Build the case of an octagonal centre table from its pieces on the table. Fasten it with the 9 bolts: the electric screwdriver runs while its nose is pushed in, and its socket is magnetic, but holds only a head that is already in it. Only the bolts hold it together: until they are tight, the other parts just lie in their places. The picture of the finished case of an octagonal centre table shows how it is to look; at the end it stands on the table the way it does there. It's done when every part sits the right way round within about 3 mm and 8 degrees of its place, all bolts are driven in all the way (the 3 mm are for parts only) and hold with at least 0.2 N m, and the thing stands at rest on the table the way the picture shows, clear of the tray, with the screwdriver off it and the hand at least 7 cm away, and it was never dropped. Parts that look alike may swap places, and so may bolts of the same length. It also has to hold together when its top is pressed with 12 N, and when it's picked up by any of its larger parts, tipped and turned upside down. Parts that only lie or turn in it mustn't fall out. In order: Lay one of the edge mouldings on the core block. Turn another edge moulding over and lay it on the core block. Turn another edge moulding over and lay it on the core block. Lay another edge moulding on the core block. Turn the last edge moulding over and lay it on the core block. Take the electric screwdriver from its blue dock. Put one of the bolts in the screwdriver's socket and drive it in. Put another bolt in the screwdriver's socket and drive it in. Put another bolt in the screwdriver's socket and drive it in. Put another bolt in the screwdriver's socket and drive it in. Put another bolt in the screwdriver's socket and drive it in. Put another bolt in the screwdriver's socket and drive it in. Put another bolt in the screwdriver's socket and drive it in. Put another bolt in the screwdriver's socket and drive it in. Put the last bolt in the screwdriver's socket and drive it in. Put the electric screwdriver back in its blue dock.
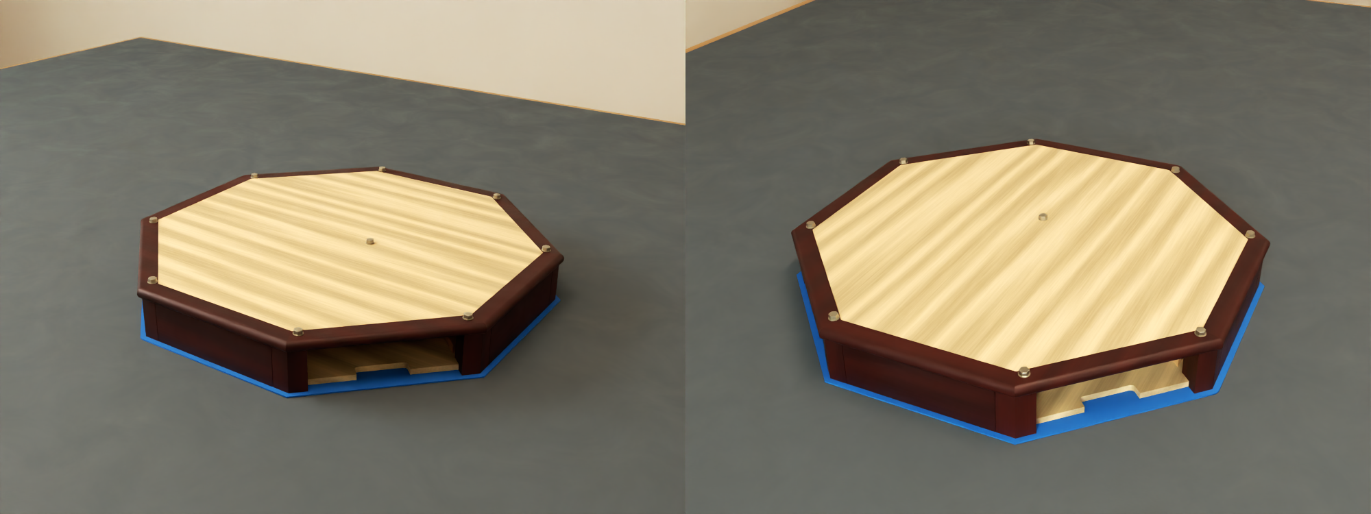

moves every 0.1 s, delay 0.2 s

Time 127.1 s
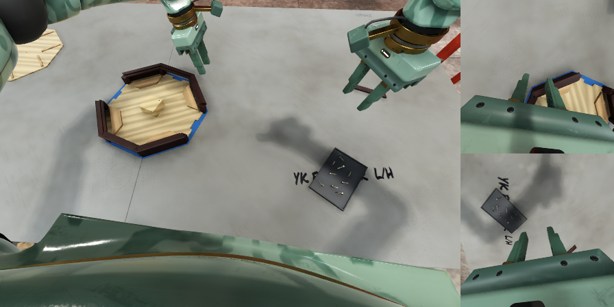C565 R566583321500600500463500593040e619522271 L480605371525597493476499403034e427533316

B506461520
B504472514
B502484508
hold
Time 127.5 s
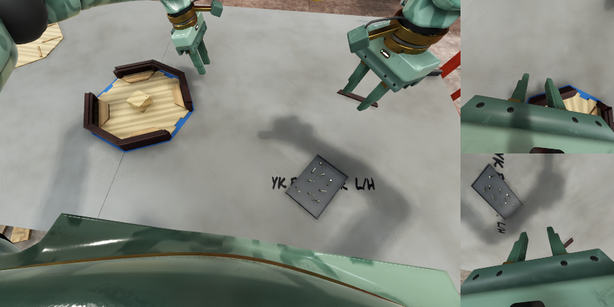C565 R566583321500600500463500593040e619522271 L480605371524597493476499403034e427533316

hold
hold
hold
hold
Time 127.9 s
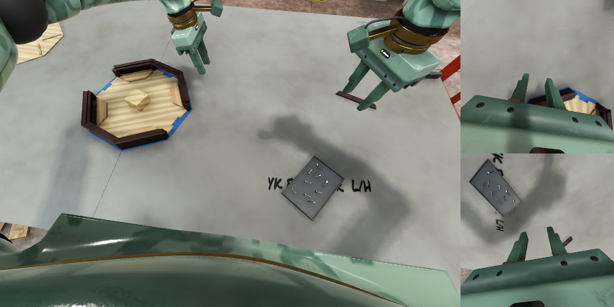C565 R567583321500600500463500593040e620522271 L480605371525597493476499403034e428533316

hold
hold
hold
hold
